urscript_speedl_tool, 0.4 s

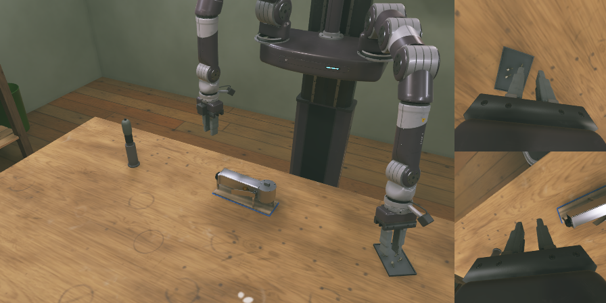R -69 688 1154, 0 100 0, 67 0 -74, 28. L 443 794 680, -2 96 -29, -98 -8 -19, 27. Base. Camera 861, -1 56 83, 100 1 0

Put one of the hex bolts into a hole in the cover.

speedl(in_tool([0.000, 0.000, 0.000, 0.00, 0.00, 0.00]), a=5) # right
rq_move(179) # right
speedl(in_tool([0.015, -0.036, 0.061, 0.01, 0.07, 0.52]), a=5) # left
rq_move(182) # left
set_base([0.000, 0.000, 0.000])
